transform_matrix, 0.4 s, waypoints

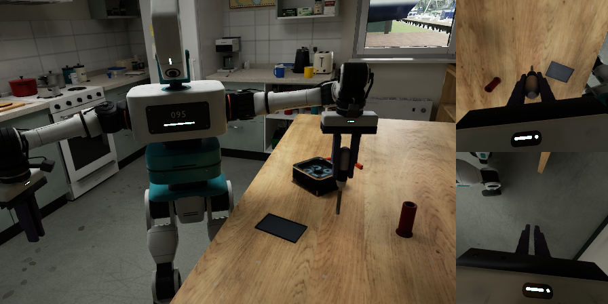R 420 -390 162, 0 0 -100, 97 -26 0, 12. L 440 432 256, 0 -1 -100, -26 -96 1, 29. Base. Camera 1151 38 650, -92 11 -39, 14 99 -5
right matrix: 0.255 0.967 0.000 0.420 0.967 -0.255 -0.003 -0.390 -0.003 0.001 -1.000 0.162; gripper: 0.012
left matrix: 0.965 -0.262 0.001 0.440 -0.262 -0.965 -0.012 0.432 0.004 0.012 -1.000 0.256; gripper: 0.029
base: 0.000 0.000 0.000

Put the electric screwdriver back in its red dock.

right matrix: 0.255 0.967 0.000 0.419 0.967 -0.255 -0.003 -0.390 -0.003 0.001 -1.000 0.162
left matrix: 0.965 -0.262 0.001 0.427 -0.262 -0.965 -0.007 0.575 0.003 0.007 -1.000 0.278; gripper: 0.000
